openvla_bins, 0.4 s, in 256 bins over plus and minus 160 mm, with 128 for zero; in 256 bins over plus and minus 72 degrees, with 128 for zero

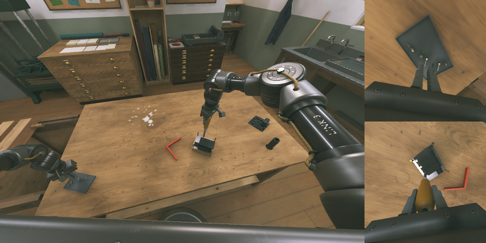R 153 0 752, -1 66 76, -69 54 -48, 34. L -643 325 725, 0 67 75, -81 44 -40, 11. Base. Camera 804, 0 -66 -75

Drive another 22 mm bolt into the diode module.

128 132 132 128 128 128 0 128 134 135 128 128 128 25 128 128 128
